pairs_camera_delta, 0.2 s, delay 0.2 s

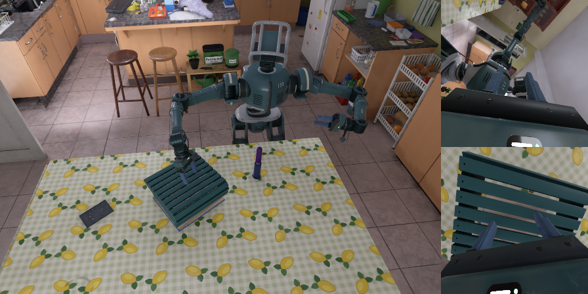R -147 141 1395, 22 83 50, -41 55 -73, 80. L 501 -140 1477, -98 -17 10, -2 -42 -91, 46. Base. Camera 1283, -2 -72 -70

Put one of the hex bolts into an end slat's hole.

R: position x=-47 y=-2 z=+15 rotation rx=+0.0 ry=+24.0 rz=+10.3 | L: position x=+0 y=+0 z=+0 rotation rx=+0.1 ry=-0.1 rz=+0.0 | base forward=+0 left=+0 turn_left=+0.0
